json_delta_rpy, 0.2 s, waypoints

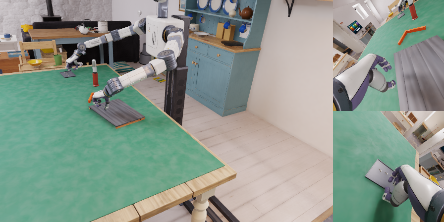R 613 -529 27, 0 -1 -100, 99 10 0, 7, tips 18 32 106, 18 63 108, 7 44 74, -10 40 66, -22 39 59. L 628 331 81, 3 -17 -98, -44 88 -17, 36, tips 15 -21 125, 23 -72 125, 6 -73 126, -10 -40 66, -21 -39 60. Base. Camera 994 1580 733, -49 -74 -46, -85 52 6

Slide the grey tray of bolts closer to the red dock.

{"right": {"position": {"x": -1.8, "y": 7.9, "z": -5.3}, "rotation": {"roll": 0.0, "pitch": 0.4, "yaw": -0.4}, "grip": 0.08, "thumb": {"thumb_x": 0.0, "thumb_y": -0.1, "thumb_z": 0.0}, "index": {"index_x": -0.4, "index_y": 0.6, "index_z": 0.1}, "middle": {"middle_x": 0.0, "middle_y": 0.0, "middle_z": 0.1}, "little": {"little_x": 0.2, "little_y": 0.1, "little_z": -0.9}}, "left": {"position": {"x": 0.2, "y": 0.3, "z": -0.4}, "grip": 0.37, "thumb": {"thumb_x": 0.1, "thumb_y": -0.1, "thumb_z": 0.0}, "middle": {"middle_x": 0.0, "middle_y": -0.1, "middle_z": 0.0}, "ring": {"ring_x": 0.0, "ring_y": 0.0, "ring_z": 0.1}, "little": {"little_x": 0.1, "little_y": 0.0, "little_z": 0.0}}, "base": {"forward": 0.0, "left": 0.9, "turn_left": 0.0}}
